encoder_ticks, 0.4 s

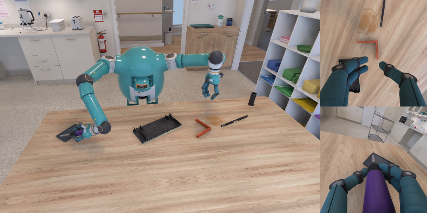R joints 115 48 -122 68 87 -109 -139, 517 -429 822, -38 -83 -41, -90 24 35, 24, tips 0 -20 144, 12 20 146, -12 22 146. L joints 107 85 -55 87 -80 110 54, 522 379 1022, 0 0 -100, 91 41 0, 24, tips 0 21 145, 12 -20 147, -12 -20 147. Torso joints 386. Base. Camera 1442 -44 1586, -83 12 -55, 14 99 0
3351,2597,657,2827,3033,806,468,24,0,-20,144,12,20,146,-12,22,146,3260,3018,1421,3042,1139,3294,2666,24,0,21,145,12,-20,147,-12,-20,147,386,0,0,2048

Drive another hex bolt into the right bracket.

3353,2598,635,2813,3041,814,182,9,0,7,131,12,-1,137,-12,-3,135,3265,3019,1423,3041,1139,3298,2666,24,0,22,145,12,-20,146,-12,-21,147,384,0,0,2048
